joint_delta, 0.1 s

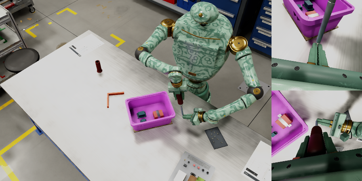R joints 95 14 -82 90 123 -103 87, 480 22 264, 0 21 -98, -35 92 20, 35. L joints 64 42 -85 86 140 -47 110, 479 73 83, 0 -84 -54, -100 0 0, 2. Torso joints 323. Base. Camera 1448 301 1521, -55 -34 -76, -47 88 -6

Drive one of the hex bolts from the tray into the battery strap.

R500499501498501500499487 L500500500500500500499498
